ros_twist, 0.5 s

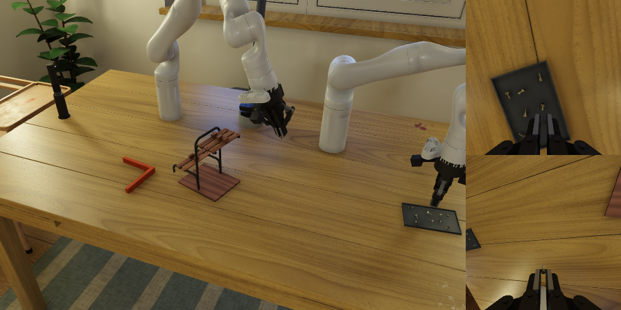R 348 205 208, -14 31 -94, -20 -94 -28, 6. L 326 661 65, -3 -3 -100, -98 20 2, 7. Camera 1344 450 814, -77 -30 -57, -36 93 -1

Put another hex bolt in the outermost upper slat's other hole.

right_twist: {linear: {x: 0.029, y: -0.102, z: 0.039}, angular: {x: -0.28, y: -0.29, z: 1.27}}
right_gripper: {position: 0.000}
left_twist: {linear: {x: 0.002, y: 0.015, z: -0.044}, angular: {x: 0.03, y: -0.03, z: -0.01}}
left_gripper: {position: 0.009}
